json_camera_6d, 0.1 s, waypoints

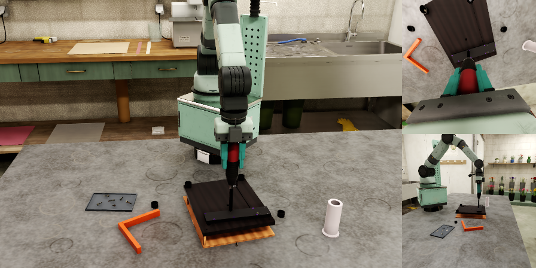R 84 77 1043, 1 93 37, 100 -3 6, 34. Camera 712, 0 -92 -40
{"arm": {"position": [0.084, 0.077, 1.043], "rotation": [-0.069, -0.373, 0.925, 0.998, -0.032, 0.061], "gripper": 0.034}}

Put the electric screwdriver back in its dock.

{"arm": {"position": [0.084, 0.078, 1.044], "rotation": [-0.072, -0.366, 0.928, 0.997, -0.023, 0.068], "gripper": 0.000}}
